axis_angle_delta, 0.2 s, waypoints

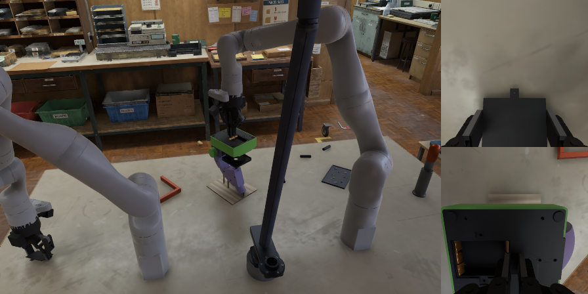R 405 23 276, 0 2 -100, 85 53 1, 7. L 155 698 26, -1 0 -100, -41 -91 0, 63. Camera -644 199 813, 86 -11 -50, -14 -99 -3

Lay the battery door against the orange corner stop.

right position: 0.0 0.0 -0.4; rotation: -0.85 0.53 0.04 0.6; gripper: 0.0
left position: 0.0 0.0 0.0; gripper: 5.4
